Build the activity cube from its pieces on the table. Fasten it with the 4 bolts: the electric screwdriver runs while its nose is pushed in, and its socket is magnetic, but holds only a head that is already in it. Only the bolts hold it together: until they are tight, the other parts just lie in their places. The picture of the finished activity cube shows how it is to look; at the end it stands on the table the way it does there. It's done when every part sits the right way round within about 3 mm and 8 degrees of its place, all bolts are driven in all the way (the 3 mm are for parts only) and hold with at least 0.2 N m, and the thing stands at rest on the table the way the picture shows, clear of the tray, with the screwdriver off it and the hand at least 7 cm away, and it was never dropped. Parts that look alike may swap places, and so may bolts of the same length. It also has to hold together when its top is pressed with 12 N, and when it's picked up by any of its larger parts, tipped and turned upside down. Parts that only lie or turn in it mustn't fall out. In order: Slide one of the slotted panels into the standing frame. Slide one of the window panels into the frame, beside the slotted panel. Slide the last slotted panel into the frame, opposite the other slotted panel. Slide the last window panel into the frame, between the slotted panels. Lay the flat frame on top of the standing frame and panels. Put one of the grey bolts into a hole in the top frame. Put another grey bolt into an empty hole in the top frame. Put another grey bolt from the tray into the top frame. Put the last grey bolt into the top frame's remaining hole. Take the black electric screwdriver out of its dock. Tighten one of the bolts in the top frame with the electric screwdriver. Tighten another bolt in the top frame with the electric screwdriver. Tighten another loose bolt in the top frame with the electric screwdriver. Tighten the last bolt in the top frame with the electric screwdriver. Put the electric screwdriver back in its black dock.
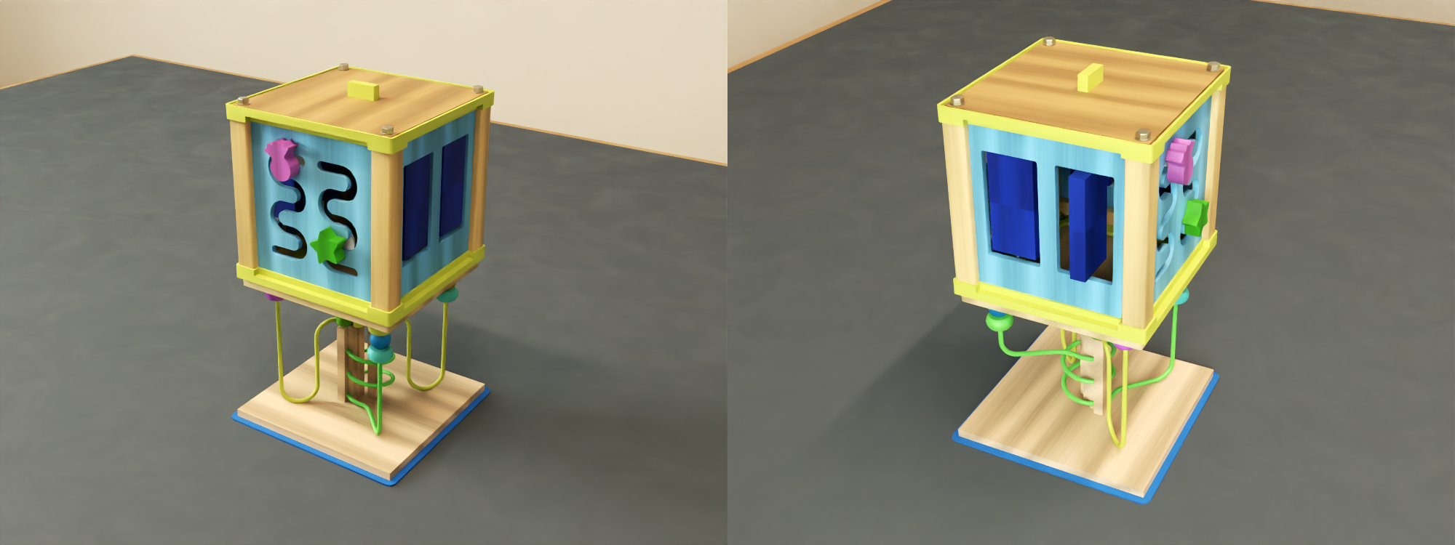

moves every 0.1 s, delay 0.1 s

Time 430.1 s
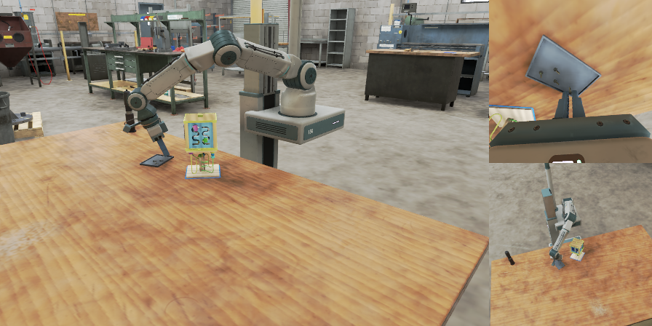C520 R427613575532594513464499593006e486515568

R509453494506478507500
R510449491508475508500
R510449490510473507500
R510449489512473506500
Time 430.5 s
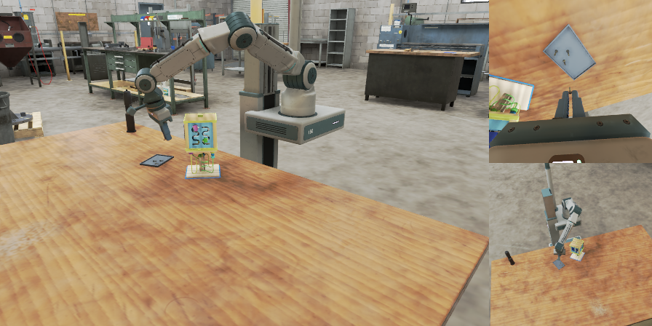C520 R431592572514594530436485576006e505498560

R511448488513473505500
R512447488514474504500e546477488
R514448488516474503500
R515451487518475502500
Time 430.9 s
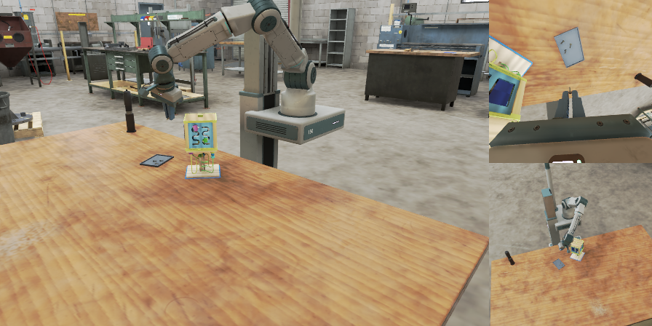C520 R435573568495589546417471547006e519489556

R517457485519475501500
R522469482521476499500
R527482478523477498500
R531494474524479498500
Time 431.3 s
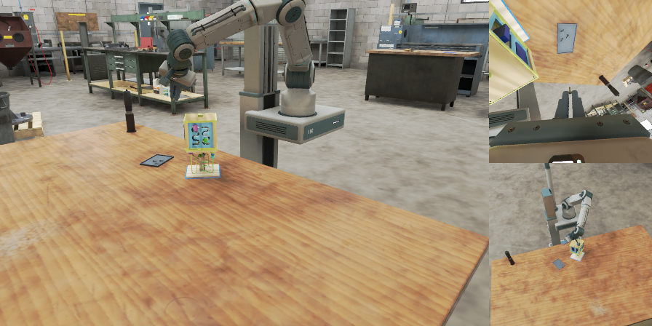C520 R442556562474575561407463506006e536484553

R534501472524481497500
R538505472524483496500e540522480
R540507471525484496500
R539508469526486496500
